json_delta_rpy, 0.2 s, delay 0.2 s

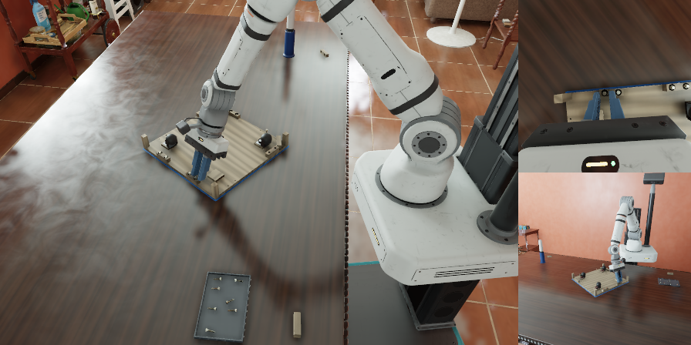R 565 -157 34, 30 22 -93, 66 -75 4, 16. Base. Camera 486 645 776, -7 -73 -68, -99 10 0

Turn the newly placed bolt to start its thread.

{"arm": {"position": {"x": 0.9, "y": 1.1, "z": 1.9}, "rotation": {"roll": -1.7, "pitch": 2.2, "yaw": 0.0}}}
